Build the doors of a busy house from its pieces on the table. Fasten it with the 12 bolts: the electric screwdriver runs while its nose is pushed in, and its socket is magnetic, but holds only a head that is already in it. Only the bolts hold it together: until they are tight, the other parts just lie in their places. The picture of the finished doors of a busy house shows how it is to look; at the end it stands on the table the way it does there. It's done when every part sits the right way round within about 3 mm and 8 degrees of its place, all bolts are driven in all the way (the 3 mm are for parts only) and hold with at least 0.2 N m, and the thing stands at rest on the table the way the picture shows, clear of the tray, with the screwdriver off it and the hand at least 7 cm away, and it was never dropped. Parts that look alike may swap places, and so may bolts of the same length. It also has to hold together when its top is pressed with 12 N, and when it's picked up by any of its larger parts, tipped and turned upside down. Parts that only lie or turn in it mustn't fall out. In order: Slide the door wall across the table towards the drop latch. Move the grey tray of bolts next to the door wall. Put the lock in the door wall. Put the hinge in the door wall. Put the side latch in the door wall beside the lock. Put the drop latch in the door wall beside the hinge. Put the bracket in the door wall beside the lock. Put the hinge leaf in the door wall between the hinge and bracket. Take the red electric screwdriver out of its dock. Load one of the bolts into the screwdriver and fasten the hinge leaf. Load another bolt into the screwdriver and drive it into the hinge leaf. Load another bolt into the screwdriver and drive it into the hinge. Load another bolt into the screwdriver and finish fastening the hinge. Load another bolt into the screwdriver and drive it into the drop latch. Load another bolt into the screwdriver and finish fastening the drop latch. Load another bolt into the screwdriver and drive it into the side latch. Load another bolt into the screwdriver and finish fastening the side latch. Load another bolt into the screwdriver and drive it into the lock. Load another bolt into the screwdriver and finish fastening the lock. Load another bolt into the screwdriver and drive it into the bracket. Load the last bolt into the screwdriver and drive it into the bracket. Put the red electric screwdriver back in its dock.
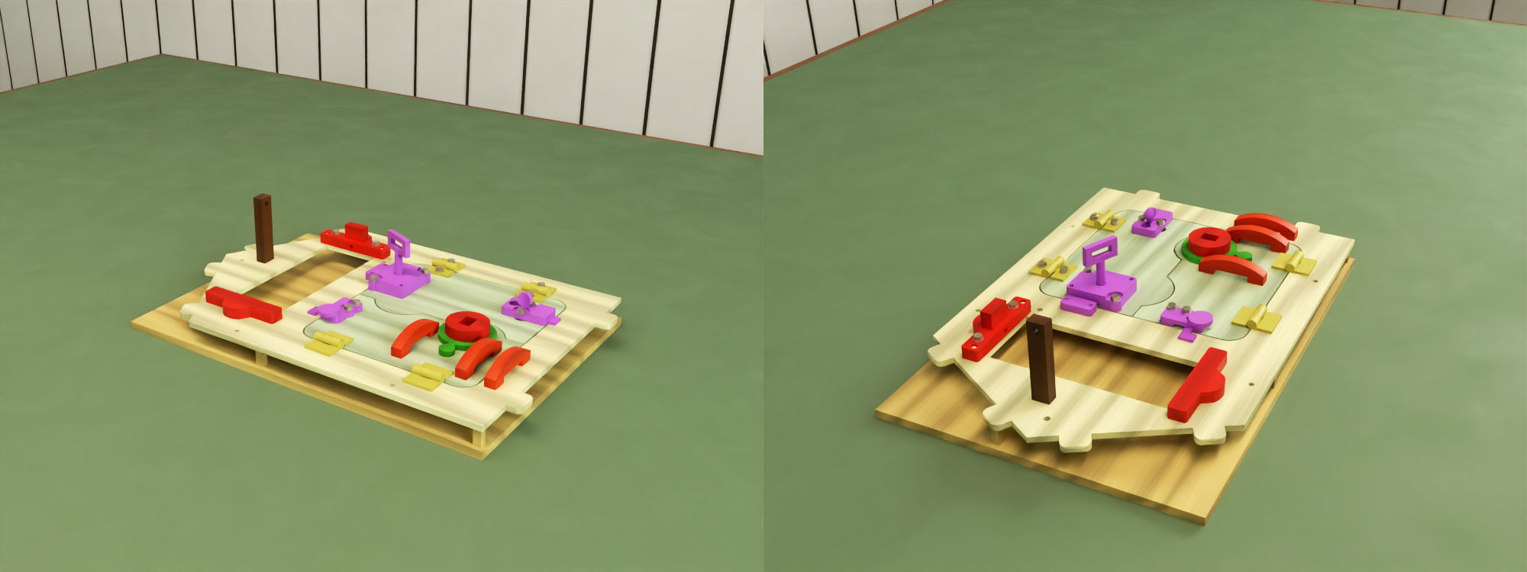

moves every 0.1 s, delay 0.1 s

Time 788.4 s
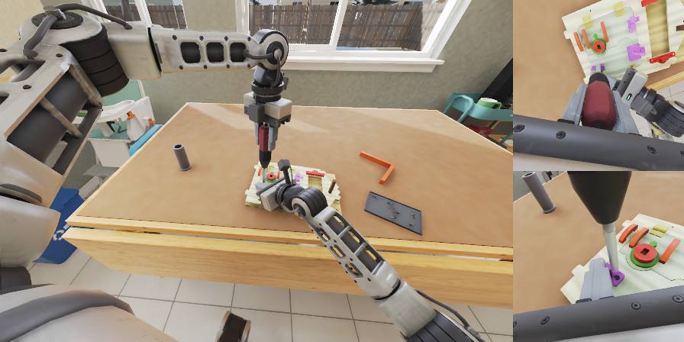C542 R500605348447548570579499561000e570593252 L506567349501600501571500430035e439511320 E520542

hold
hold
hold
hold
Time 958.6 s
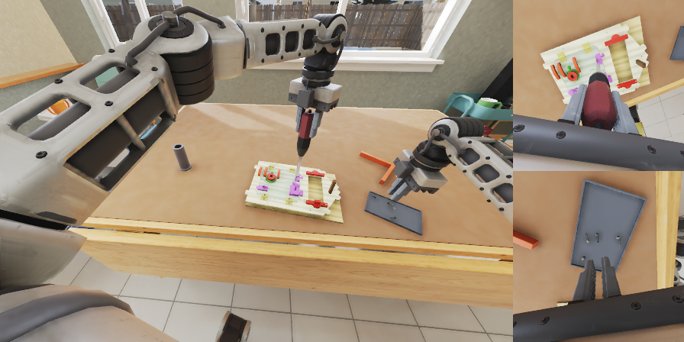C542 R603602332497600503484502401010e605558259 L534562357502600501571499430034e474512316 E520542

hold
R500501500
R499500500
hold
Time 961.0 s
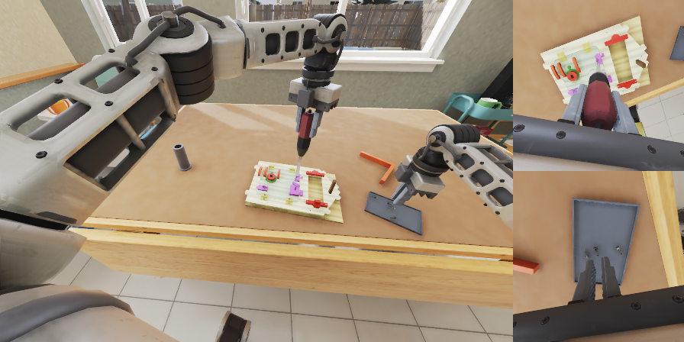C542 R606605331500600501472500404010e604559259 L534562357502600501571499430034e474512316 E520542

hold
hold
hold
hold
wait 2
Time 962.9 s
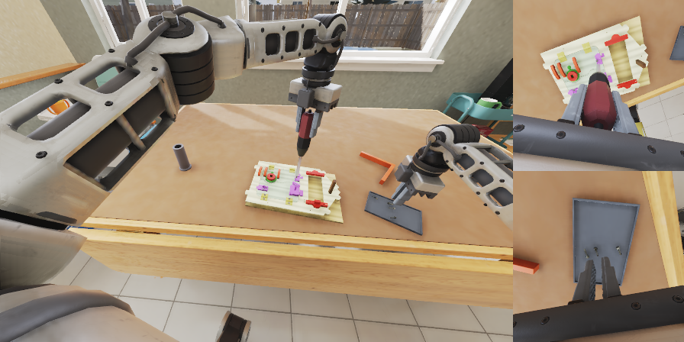C542 R606605331500600500472500404010e604559259 L534562357502600501571499430034e474512316 E520542

hold
hold
hold
hold
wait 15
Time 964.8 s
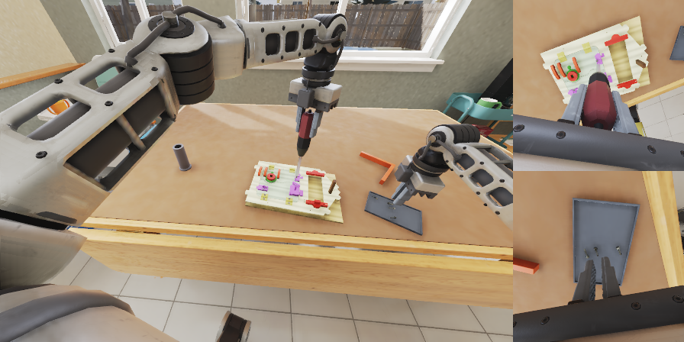C542 R606605331500600501472500404010e604559259 L534562357502600501571499430034e474512316 E520542

hold
hold
hold
hold
hold
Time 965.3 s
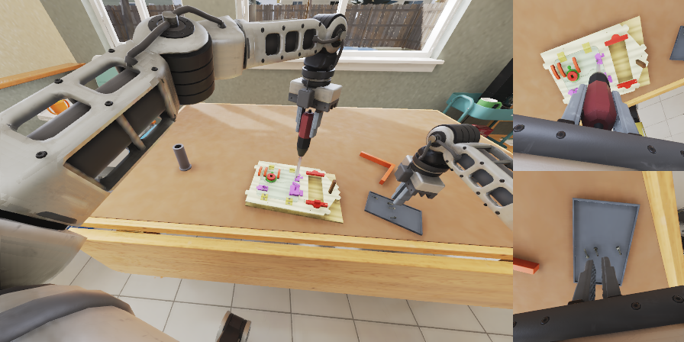C542 R606605331500600501472500404010e604559259 L534562357502600501571499430034e474512316 E520542

hold
hold
hold
hold
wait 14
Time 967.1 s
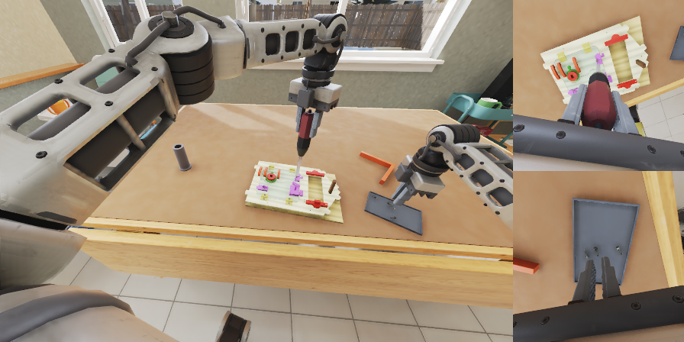C542 R606605331500600501472500404010e604559259 L534562357502600501571499430034e474512316 E520542

hold
hold
hold
hold
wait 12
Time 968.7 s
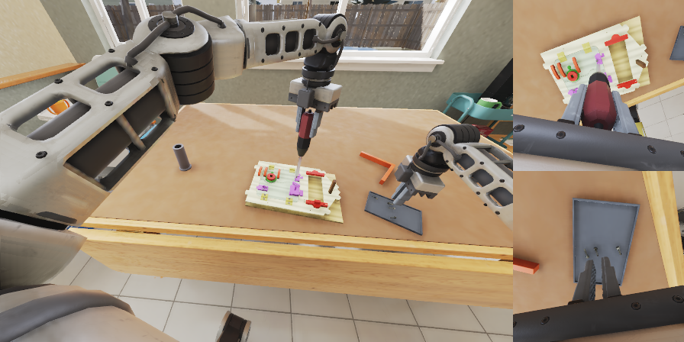C542 R606605331500600500472500404010e604559259 L534562357502600501571499430034e474512316 E520542

hold
hold
hold
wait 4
R500505500 L500500500
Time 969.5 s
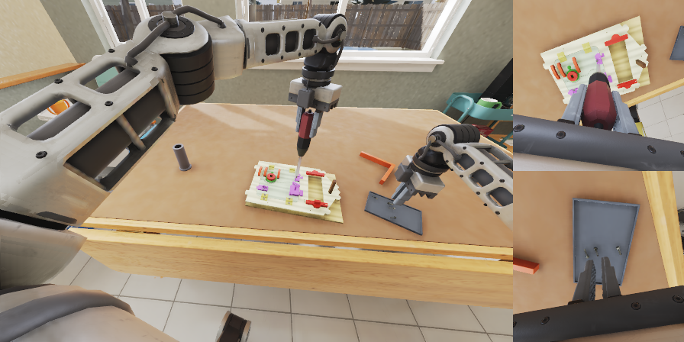C542 R606605331500600501472500404010e604559259 L534562357502600501571499430034e474512316 E520542

R499514499500499500500 L500501500
R499519499 L500502500
R499517500 L500502500
R499512501 L500502500
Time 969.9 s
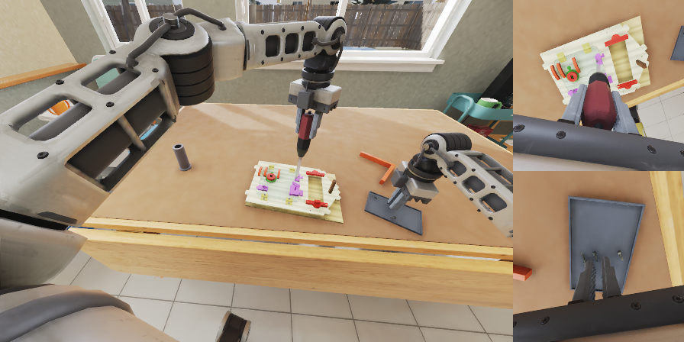C542 R606611331500600500473500404010e604561258 L534563357502600501571499430034e474512316 E520542

R499510500 L500502500
R500507500 L500502500
L500501500
L500501500
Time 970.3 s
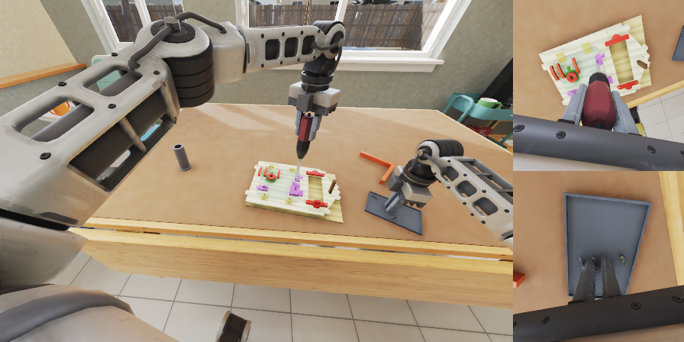C542 R605614331500600500473500404011e603562258 L534565357502600501571499430034e474513317 E520542

L500502500
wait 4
L500499500
hold
hold
R500501500500500500489
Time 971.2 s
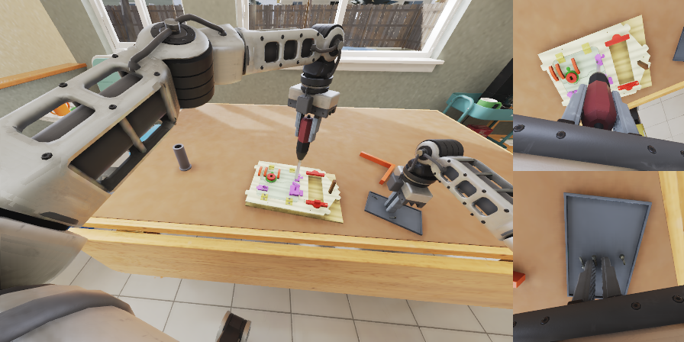C542 R605614331500600500473500404011e603562258 L534566357502600501571499430034e474514317 E520542

L500500500
L500501500
L500502500
L500502500
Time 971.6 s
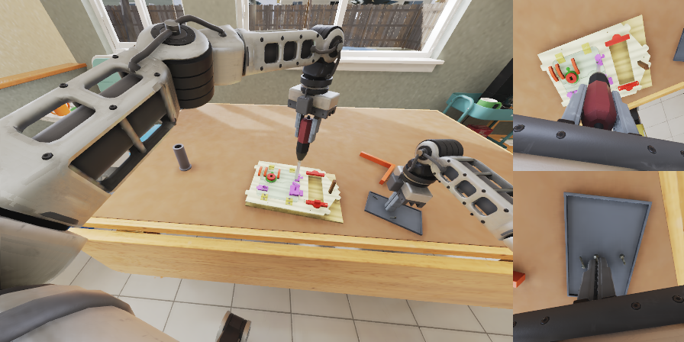C542 R605614331500600500473500404002e603562258 L534566357502600501571499430034e474514317 E520542

L500503500
L500505500
L501505500
L501505500
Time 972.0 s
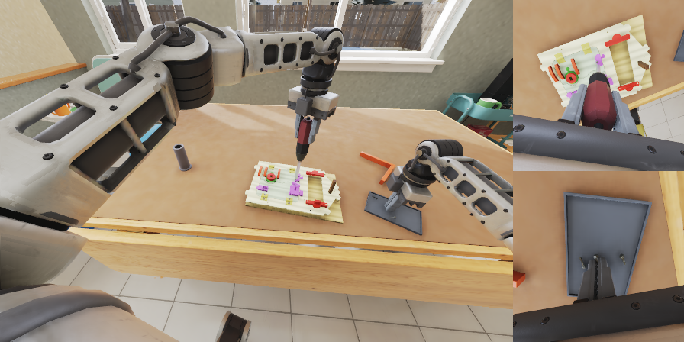C542 R605614331500600500473500404002e603562259 L534567357502600501571499430034e473514317 E520542

L501505500
L500505500
hold
hold
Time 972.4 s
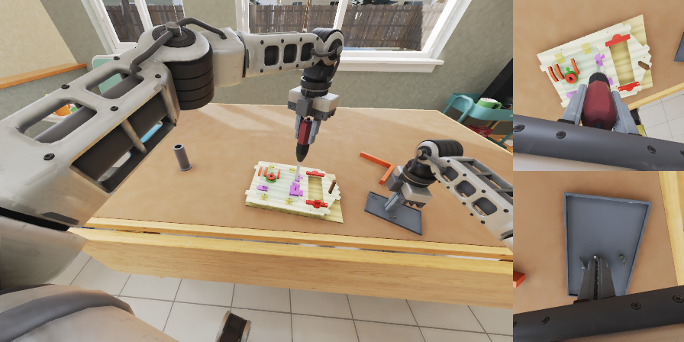C542 R605614331500600500473500404002e603562259 L534567357502600501571499430034e474514317 E520542

hold
hold
hold
hold
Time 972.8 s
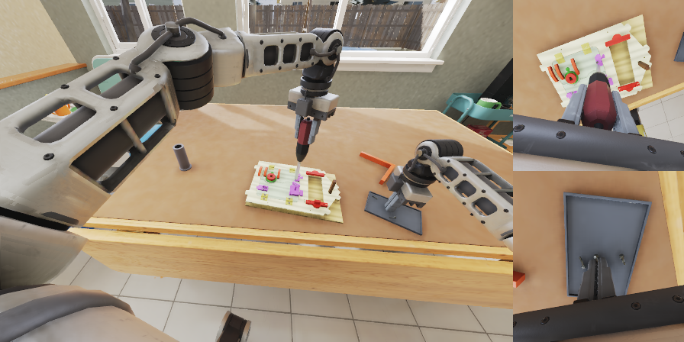C542 R605614331500600500473500404002e603562259 L534567357502600501571499430034e473514317 E520542

hold
hold
hold
hold
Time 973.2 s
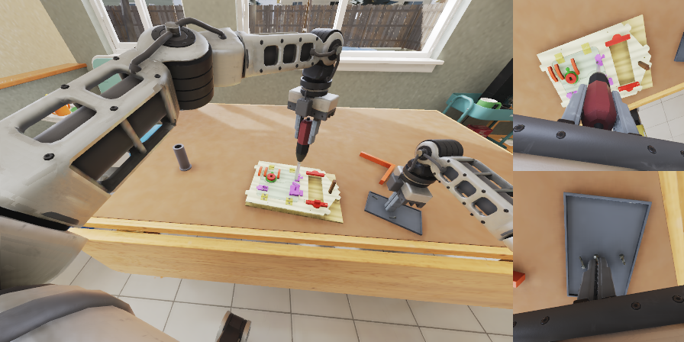C542 R605614331500600500473500404002e603562259 L534567357502600501571499430034e473514317 E520542

hold
hold
hold
hold
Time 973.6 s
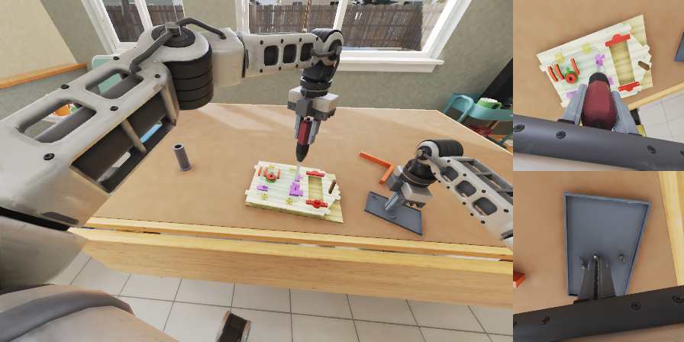C542 R605614331500600500473500404002e603562259 L534567357502600501571499430034e473514317 E520542

hold
hold
hold
hold
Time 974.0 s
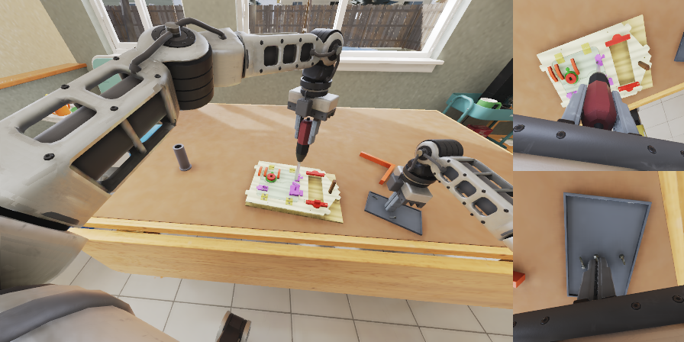C542 R605614331500600500473500404002e603562259 L534567357502600501571499430034e473514317 E520542

hold
hold
hold
hold
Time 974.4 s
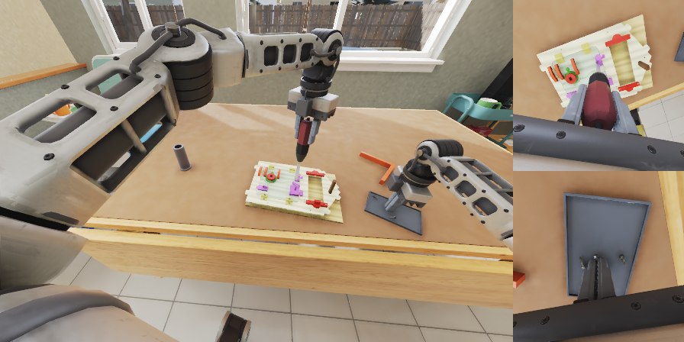C542 R605614331500600500473500404002e603562259 L534567357502600501571499430034e473514317 E520542

hold
hold
hold
hold
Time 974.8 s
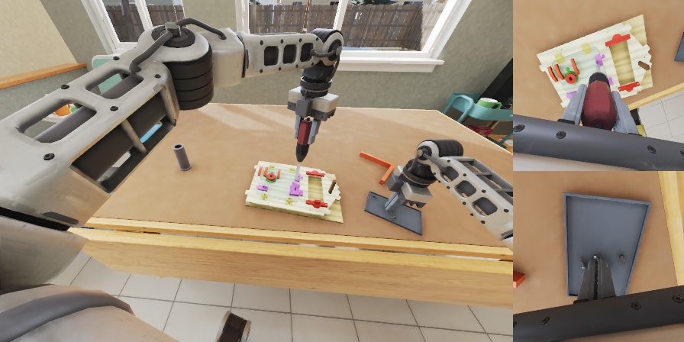C542 R605614331500600500473500404002e603562259 L534567357502600501571499430034e473514317 E520542

hold
hold
hold
hold
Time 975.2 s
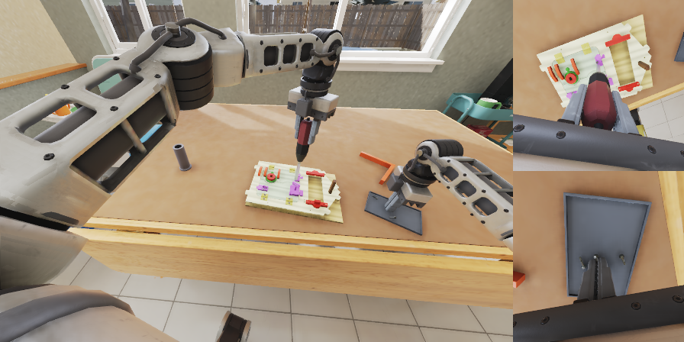C542 R605614331500600500473500404002e603562259 L534567357502600501571499430034e473514317 E520542

hold
hold
hold
R500497500
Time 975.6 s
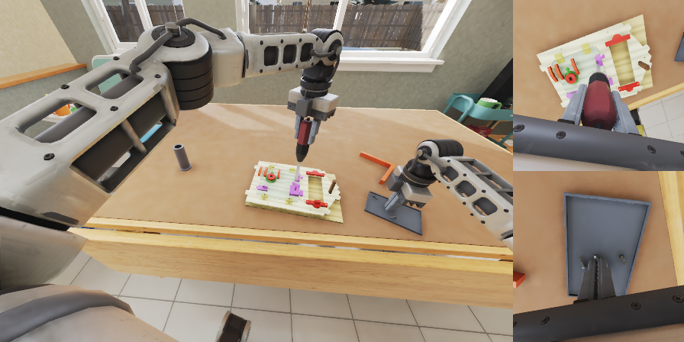C542 R605614331500600500473500404002e603562259 L534567357502600501571499430034e473514317 E520542

R500486501 L500504500
R497478502501494501500 L500505500
R490479502502482504500
R485486502503471506500
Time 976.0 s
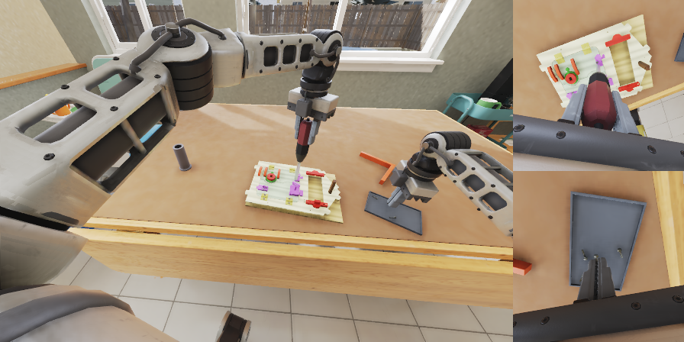C542 R604608331499600501480501402002e604561259 L534568357502600501571499430034e473514317 E520542

R482493503505464508500 L500505500
R480498503505460508500
R479499502505459508500 L500505500
R479499503507460509500e495503503
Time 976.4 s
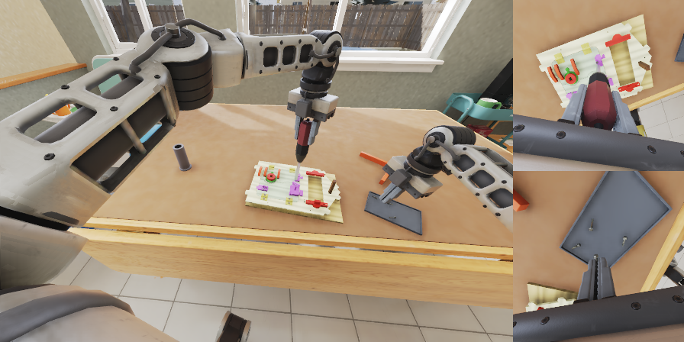C542 R596605332486599504534508406002e605560258 L534568357502600501571499430034e473514317 E520542

R479500503508460509500 L500505500
R478500503510460508500
R479499503512460507500
R480499503513460507500 L500505500
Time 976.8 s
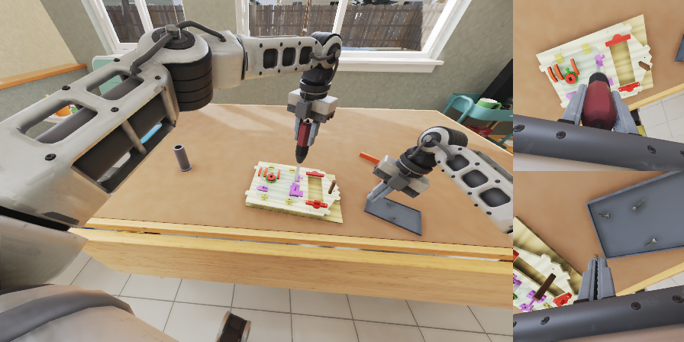C542 R585605333470595504582528450002e603561259 L534569357502600501571499430034e473515318 E520542

R480499503514461508500
R479499503515462509500 L500506501
R479499502517462508500
R480499502518463508500
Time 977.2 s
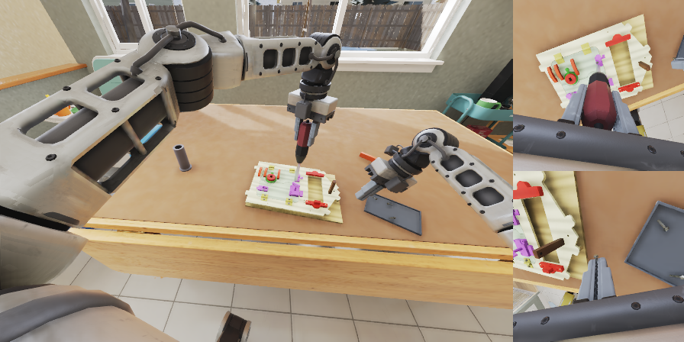C542 R577604334458591504591542503002e601562260 L534569357502600501571499430034e473515318 E520542

R480498503519464508500 L500505500
R479498503521464508500
R478498503522465508500 L500505500
R479497502523466508500 L500506500
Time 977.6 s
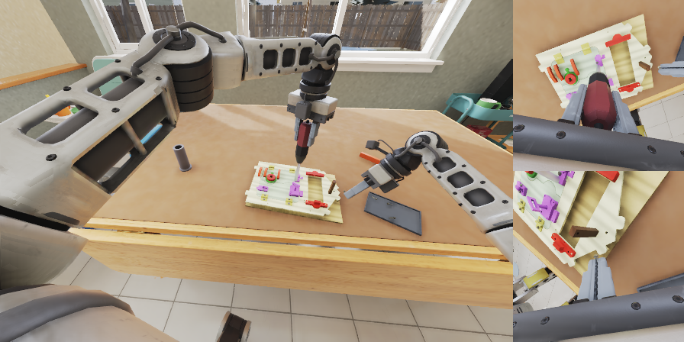C542 R568603335446584503568541561002e599564261 L534569357502600501571499430034e473515318 E520542

R480498502525467508500e493509502
R480499502525468508500
R481500502523469508500
R484502502519474507500 L500506501
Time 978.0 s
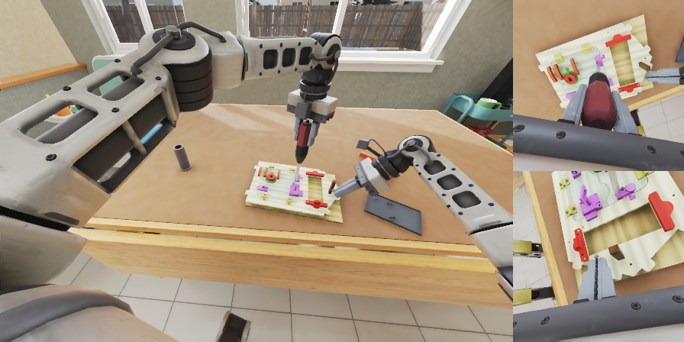C542 R559602336434575503524517595002e596567262 L534569357502600501572499430034e473515318 E520542

R489507502514482505500
R494511501509489503500 L500507501
R498512500
R500511500
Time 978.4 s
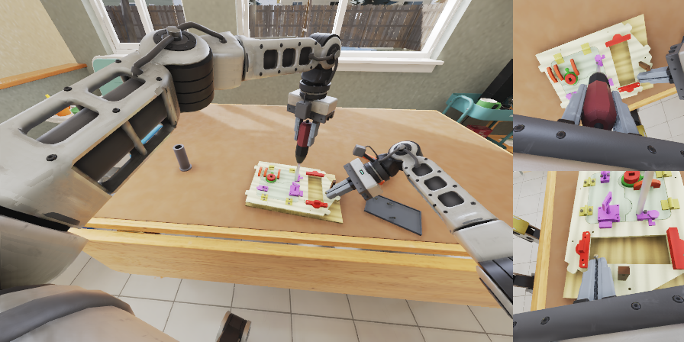C542 R555606336429570500499500600002e592568264 L534569358502600501571499430034e473515318 E520542

R501509501
R501506501
R501503501500500499500
hold
hold
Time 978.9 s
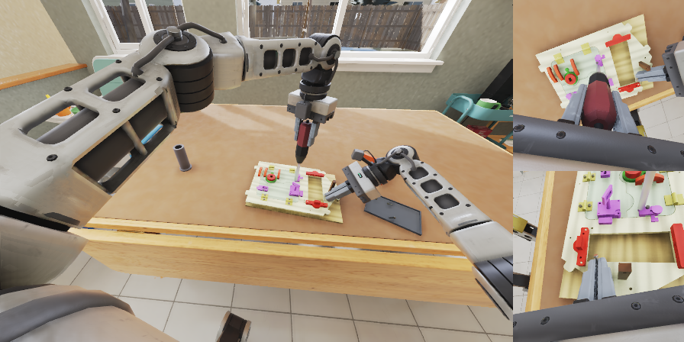C542 R555608336429570500499500600002e592568265 L534569358502600501571499430034e473515318 E520542

hold
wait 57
L500506501
L500502500
L501497500
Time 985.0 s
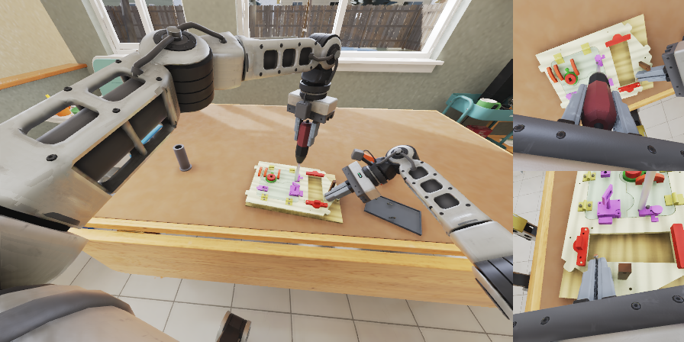C542 R555608336429570500499500600002e592568265 L534569357502600501571499430034e473515318 E520542

L501493500
L500489500
L500477499
L500474499
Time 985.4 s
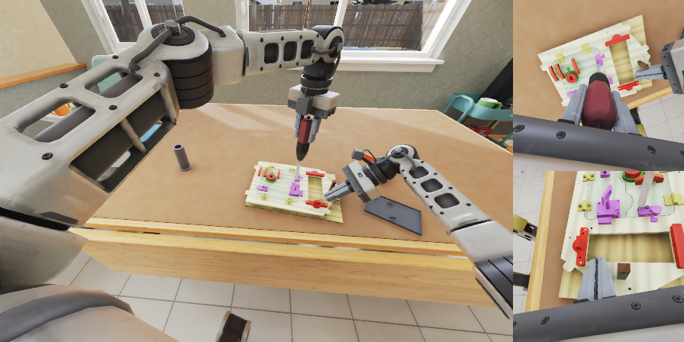C542 R555608336429570500499500600002e592568264 L534563357502600501571499430034e474513317 E520542

L500483500
R501502499
R503494499
R504485500
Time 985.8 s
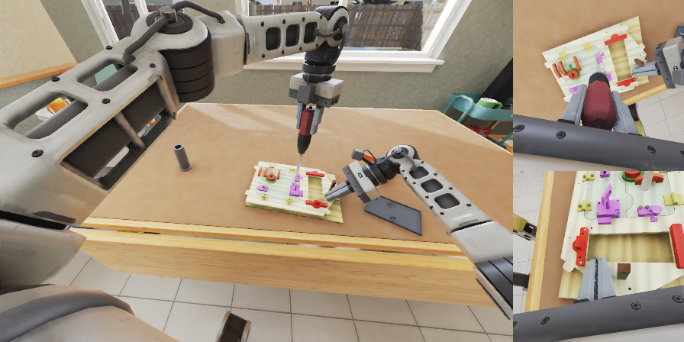C542 R555608336429571500499500600002e592568264 L534559357502600501571499430034e474511316 E520542

R502474503500501500500
R498468504500502500500 L500498500
R493462507500503500500
R487459509500505500500 L498497500500500499500
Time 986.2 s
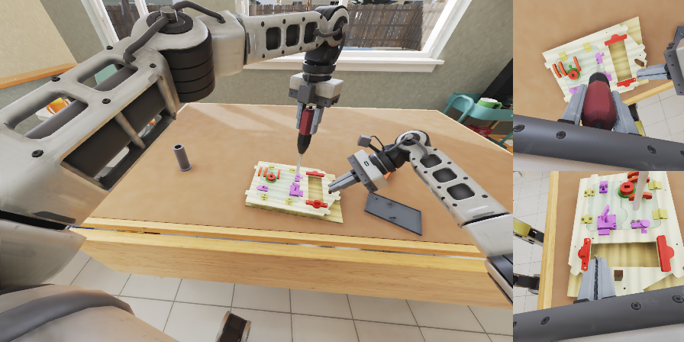C542 R555594338429571502502500600002e594564265 L534559357502600501571499430034e474511316 E520542

R480460512500506500500 L487489502498500495500
R476467515500508500500 L475482506496500489500
R469480521500510500500 L465485509495500484500
R464495524500512500500e480502512 L461492510494500483500
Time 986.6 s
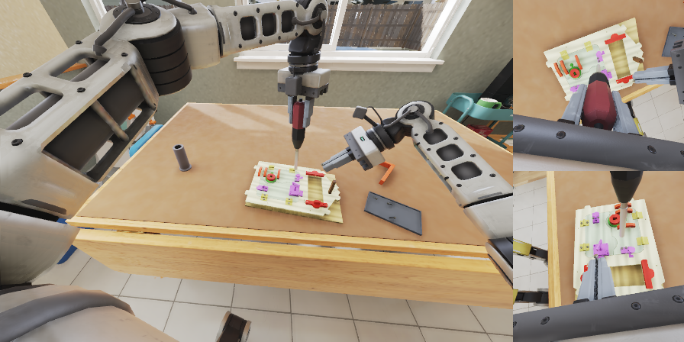C542 R546580343430571509512500599002e593560269 L527555359513599497571489430034e465509318 E520542

R466512524500512500500 L459495510493500483500
R471525521500511500500 L461495509493500483500
R479533515501508500500 L465497507494500484500
R484534511501506501500 L472501505495500486500
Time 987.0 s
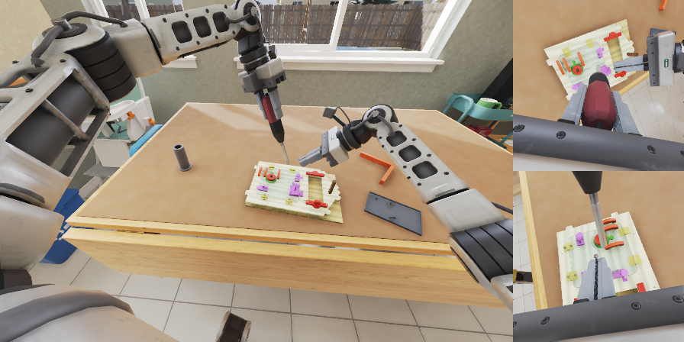C542 R532588354433571520529500596002e583563273 L508553363541590487563462433034e435515321 E520542

R489529508500504501500 L486507500497500492500
R493520506500503500500 L498511497499500497500
R497510502 L503507497
R499504500
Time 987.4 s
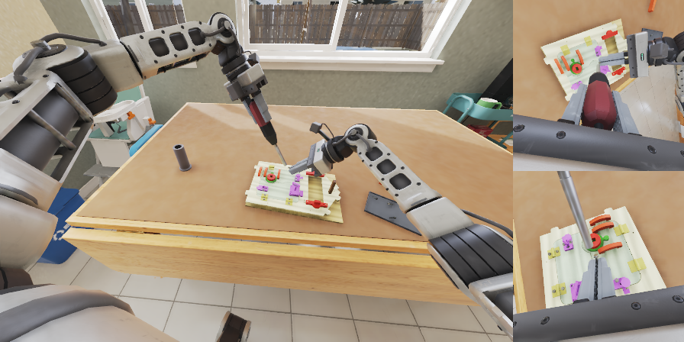C542 R528598356433571523533501594002e579566273 L505556363547587485560455434034e429519320 E520542

hold
R500500500
hold
hold
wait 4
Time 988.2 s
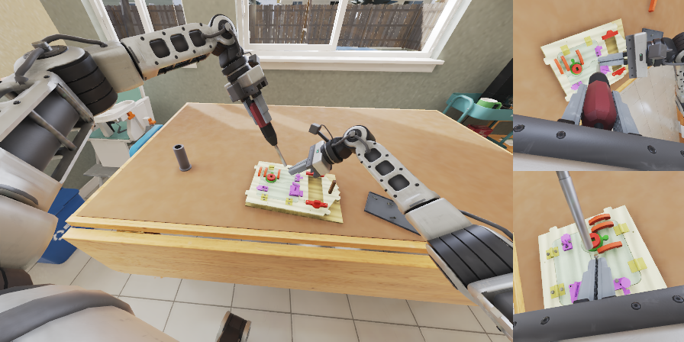C542 R528598356433571523533500594002e579566273 L505557363547587485560456434034e429519320 E520542

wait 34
L502500500
L504501501
L505503501
R501499500 L505503500
L505503500
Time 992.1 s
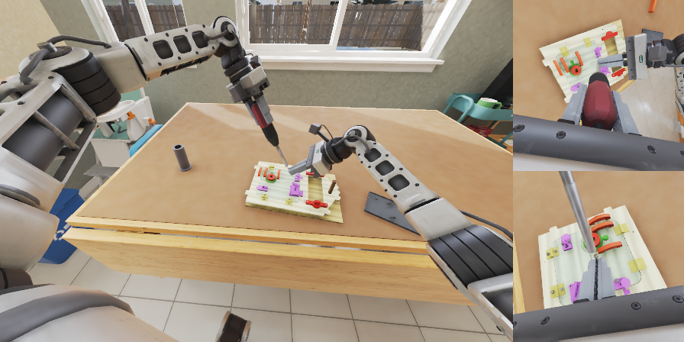C542 R528598356433571523533500594002e579566273 L506558364547587485560456434034e431520321 E520542

L504503500
hold
R499499500 L500502499499500499500
L499502499
